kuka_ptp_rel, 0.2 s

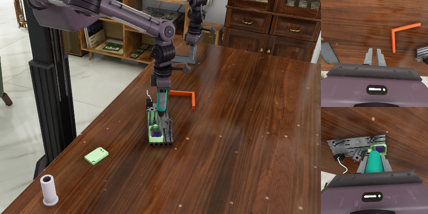R joints 102 27 -126 85 -61 12 -58, 538 -175 176, 1 -1 -100, 43 -90 2, 36. L joints 92 49 -109 84 -72 3 -55, 524 301 173, 1 0 -100, -2 -100 0, 12. Torso joints 801. Base. Camera 899 -1228 873, -28 79 -54, 93 35 4

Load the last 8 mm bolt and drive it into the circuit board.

R: GRIP(26.2)
